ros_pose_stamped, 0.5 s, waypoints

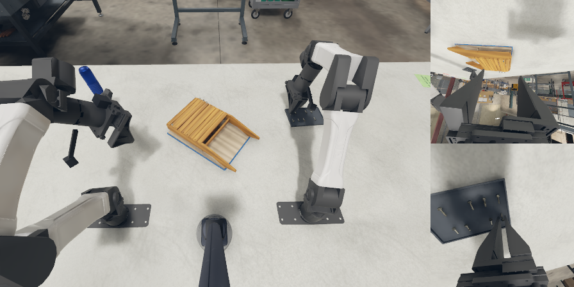R 468 -333 779, -1 18 -98, -10 98 18, 10. L 247 256 940, 45 -48 -75, 75 66 3, 70. Camera -90 -1 1392, 55 -1 -84, -2 -100 0
right_pose: {position: {x: 0.4680, y: -0.3329, z: 0.7788}, orientation: {x: 0.052, y: -0.995, z: -0.091, w: 0.001}}
right_gripper: {position: 0.0097}
left_pose: {position: {x: 0.2467, y: 0.2560, z: 0.9401}, orientation: {x: 0.393, y: 0.850, z: -0.132, w: 0.325}}
left_gripper: {position: 0.0699}

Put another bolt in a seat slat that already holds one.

right_pose: {position: {x: 0.4677, y: -0.3342, z: 0.7770}, orientation: {x: 0.052, y: -0.995, z: -0.088, w: 0.004}}
right_gripper: {position: 0.0000}
left_pose: {position: {x: 0.2469, y: 0.2560, z: 0.9403}, orientation: {x: 0.394, y: 0.850, z: -0.132, w: 0.325}}
